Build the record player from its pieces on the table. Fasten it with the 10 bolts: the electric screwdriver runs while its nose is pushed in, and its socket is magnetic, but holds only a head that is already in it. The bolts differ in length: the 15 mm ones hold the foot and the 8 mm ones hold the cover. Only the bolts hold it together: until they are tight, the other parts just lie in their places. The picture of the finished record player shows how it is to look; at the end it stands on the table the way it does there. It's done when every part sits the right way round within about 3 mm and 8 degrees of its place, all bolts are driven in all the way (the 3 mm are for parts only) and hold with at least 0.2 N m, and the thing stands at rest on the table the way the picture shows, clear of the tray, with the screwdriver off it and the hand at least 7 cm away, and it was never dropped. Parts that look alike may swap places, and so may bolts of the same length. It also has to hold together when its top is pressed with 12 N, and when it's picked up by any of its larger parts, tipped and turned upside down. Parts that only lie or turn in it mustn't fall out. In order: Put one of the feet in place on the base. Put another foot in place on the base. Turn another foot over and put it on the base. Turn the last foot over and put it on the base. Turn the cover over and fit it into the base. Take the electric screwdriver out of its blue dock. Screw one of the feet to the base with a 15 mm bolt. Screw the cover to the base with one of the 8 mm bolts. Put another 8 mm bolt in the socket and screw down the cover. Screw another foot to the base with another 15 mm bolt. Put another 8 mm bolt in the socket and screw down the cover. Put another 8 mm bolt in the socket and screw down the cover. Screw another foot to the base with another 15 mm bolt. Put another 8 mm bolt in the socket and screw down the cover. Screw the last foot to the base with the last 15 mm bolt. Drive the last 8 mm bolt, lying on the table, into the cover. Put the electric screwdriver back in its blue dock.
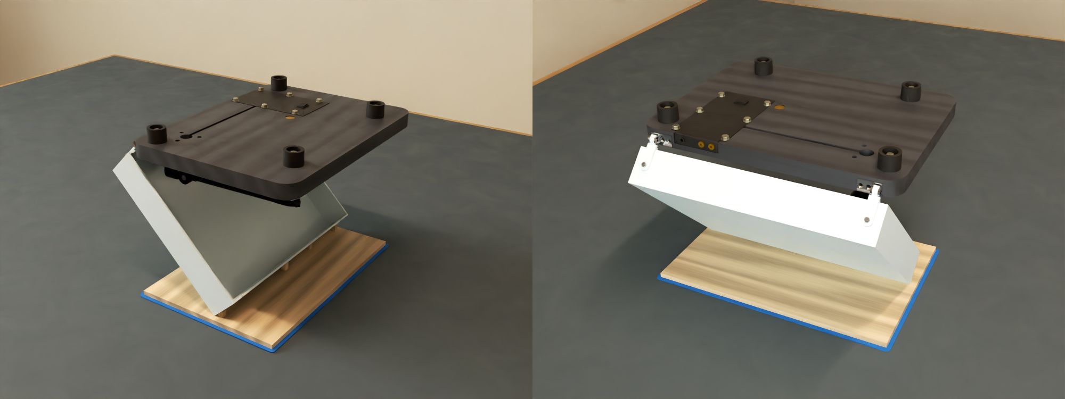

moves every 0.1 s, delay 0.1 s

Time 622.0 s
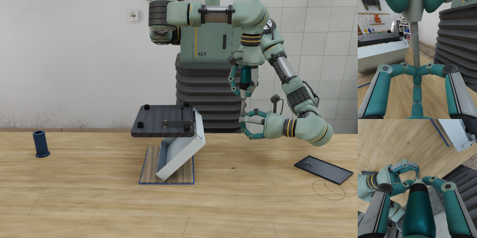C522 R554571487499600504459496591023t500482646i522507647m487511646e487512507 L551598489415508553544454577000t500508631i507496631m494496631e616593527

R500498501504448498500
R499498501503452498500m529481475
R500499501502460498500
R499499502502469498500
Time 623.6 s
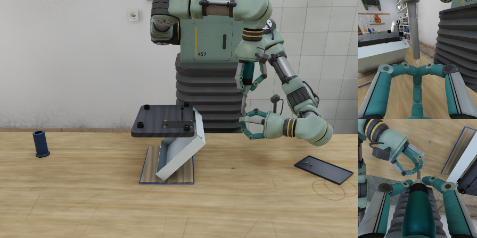C522 R554567487498600509405495530023t500482646i522507647m487510646e490506509 L551598489415508553544454577000t500507631i506497631m494496630e616593527

Lm505503497
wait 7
Ri463484475
hold
hold
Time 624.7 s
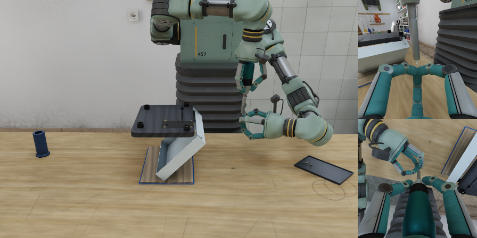C522 R554567487498600509405495530023t500482646i522507647m487510646e490506509 L551598489415508553544454577000t500507631i506497631m494497631e616593527

hold
hold
hold
hold
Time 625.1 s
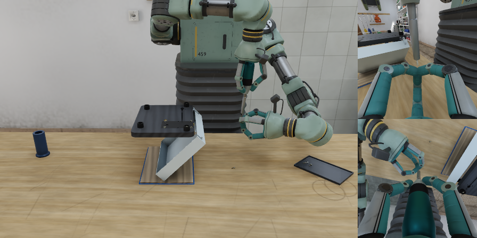C522 R554567487498600509405495530023t500482646i522507647m487510646e490506509 L551598489415508553544454577000t500507631i506497631m494497631e616593527

hold
R496492502 L504500499
R492485503500499500500 L512502494
R479479504499497500500 L518503491496500499500
R464478504499494499500 L520503491490501497500i495503497
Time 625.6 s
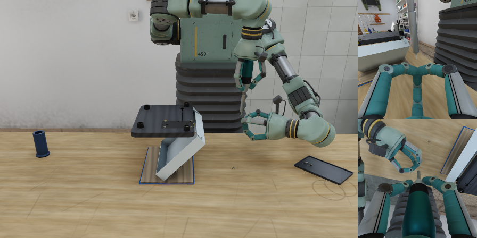C522 R551564488497600509404495529023t500482646i522507647m487510646e487504509 L555599487415508552544454577000t500507631i506497631m494497631e618591525

R455480504499493499500 L519503493484502495500
R455482504499493499500 L519502495480503494500
R459484505499494499500 L519502495478503493500
R461485505499494499500 L520502495478504493500i494503496
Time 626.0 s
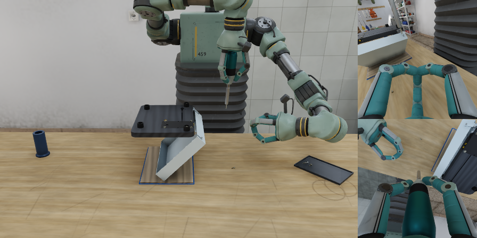C522 R536558489498600508402497521023t500482646i522507647m487510646e473499511 L561601484418524551543469584000t500507632i506497631m494497631e624585523

R461486505499494500500i464483475 L521502495478505493500t500497498i495502497m505502497
R460486504499494500500 L520502495478506493500t500500499i499500499m501501500
R459488504499494500500 L520501495478507493500t500502501i502498501m498499501
R459488504499494499500 L519501495479507493500t500503501i503498501m498498502
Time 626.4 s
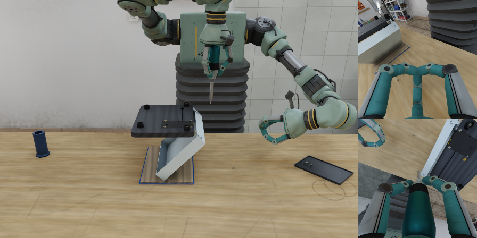C522 R523554489498600506401498514023t500482646i522507647m487510646e460496515 L569603481424544547547488588000t500508632i507497632m493497631e630579523

R459490505499494499500 L518501495480508492500m498498501
R459490505499494499500 L519502495480508492500m498499501
R459490504499494500500 L519502495480509492500t500501500i501499500
R459491504500494500500 L520503495480510492500
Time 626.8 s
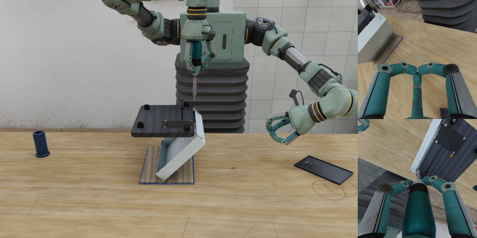C522 R509551490499600505400499507023t500482646i522507647m487510646e447495520 L576605479433562541555504584005t500510633i509495632m491495633e635574523

R459492504500494500500 L519502495481511491500
R459494505499494499500 L519502495481511491500t500501500i501499500m499499500
R460496505499495499500 L519502495482512490500
R460496505499495500500 L520502496483512490500t500501500
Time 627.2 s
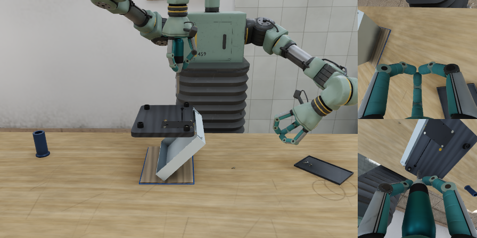C522 R495549491500600504400500500023t500482646i522507647m487511646e436495527 L583607477445577533566516573007t500511633i510494632m490494633e640569523

R461497504499494500500 L520502495483513490500i501500500
R463499504499494500500 L520502496484513490500
R467500503499494499500m530481475 L519503495484514489500
R472501503499495500500 L518503495485514489500t500501500m499499500
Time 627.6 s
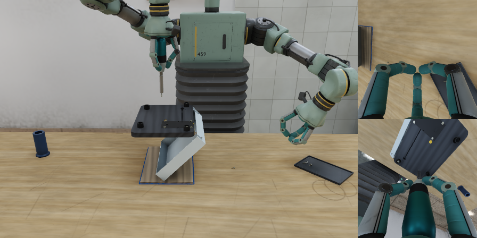C522 R482550492500600503400501493023t500482646i522507647m487510646e426496533 L591608474460588524579520558008t500512633i510494632m490494633e643564524

R477501503499496500500 L517503495485514489500
R481502503499497500500 L517504496486514488500t500501500i501499500
R485503503500498500500i463484475 L516504497486515488500
R487504503500498500500 L514505497487515487500t500501500i501499500m499500500e502497500
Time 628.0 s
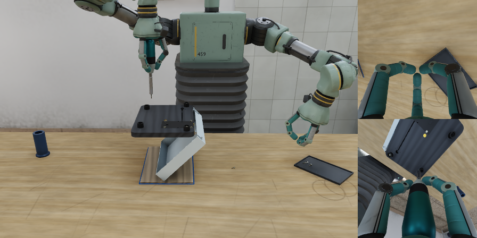C522 R475551493501600502401501488023t500482646i522507647m487510646e421497537 L597610472476596514590516540010t500513633i511494632m489493633e646561525

R491505502 L513506497488515487500
R493506502 L511507498490514488500
R495507502 L512511498492512490500
R497508502 L513517497494509492500
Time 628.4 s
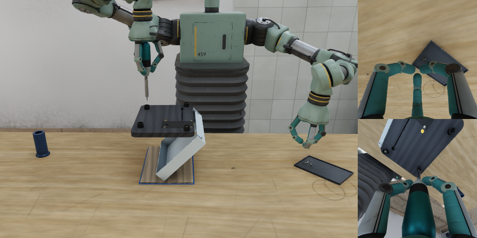C522 R472554493501600502401501487023t500482646i522507647m487510646e419499538 L602613471492600504597507523012t500514633i512493632m488493633e648560526

R498506501 L511522498496506494500
L507523499497504495500
R500499501 L503517500498503497500
hold
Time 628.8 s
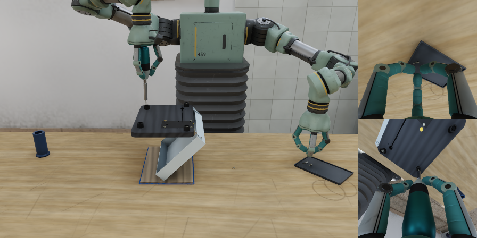C522 R471556493500600502401501487023t500482646i522507647m487510646e419500538 L605621470499600500599501516012t500514633i512493632m488493633e647563527

hold
hold
hold
hold
hold
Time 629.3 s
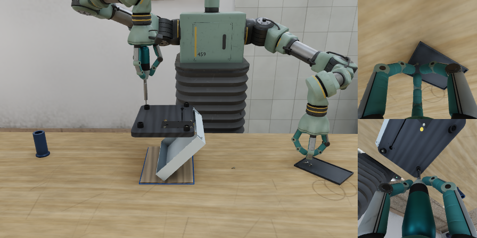C522 R471556493501600502401501487023t500482646i522507647m487510646e418500538 L605622470499600500599501516012t500514633i512493632m488493633e647564527

hold
hold
hold
hold
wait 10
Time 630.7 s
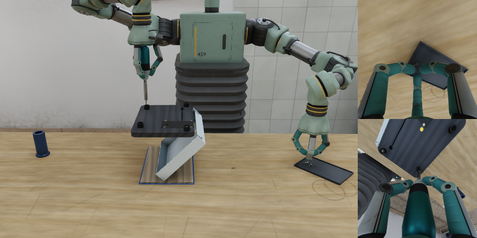C522 R471556493500600502401501487023t500482646i522507647m487510646e419500538 L605622470499600500599501516012t500514633i512493632m488493633e647564527

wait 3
L500501502
R501500502 L500506501
R501502502 L500510501
R501503502 L500511501
R501503501499502500500 L500510501
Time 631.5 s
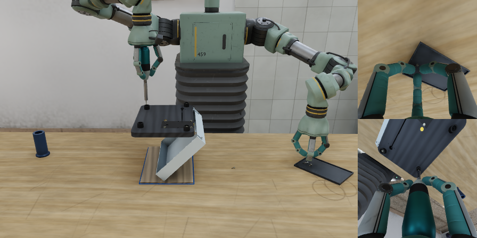C522 R472556493500600502401501487023t500482646i522507647m487510646e418501538 L605624470499600500599501516012t500514633i512493632m488493633e647565527

R501502501499506500500 L500509501
R500501501499514499500 L500506501
R500500501500527499500
R499499501500540498500
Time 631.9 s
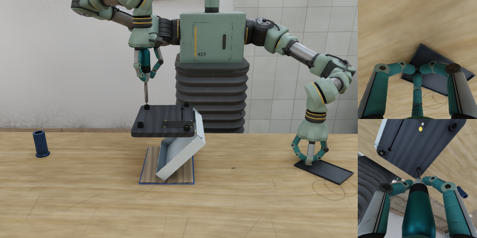C522 R472558493501600502400501497023t500482646i522507647m487510646e418502538 L605628470499600500599501516012t500514633i512493632m488493633e646567527

R499499500500550498500 L500499501
R499499501499555498500
R500498501499557498500i464484475
R500498502499556498500
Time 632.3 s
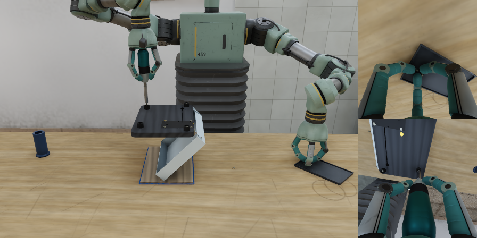C522 R472558493504600500420504560023t500482646i522507647m487510646e416505539 L605628470499600500599501516012t500514633i512493632m488493633e646567528

R500498503499553498500
R500499503500534499500
R499498502500499501500
R500498500501466502500
